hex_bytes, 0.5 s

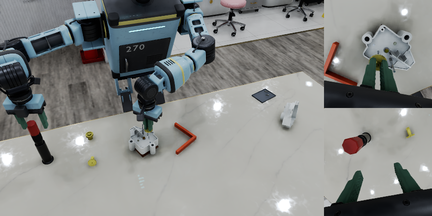R -448 642 630, 0 100 0, 100 0 5, 62. L -57 783 755, 0 100 0, -89 0 47, 10. Camera 910, 0 67 75, 100 0 0

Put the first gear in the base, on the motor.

8008008008008008006EB80480688E800800800FFF
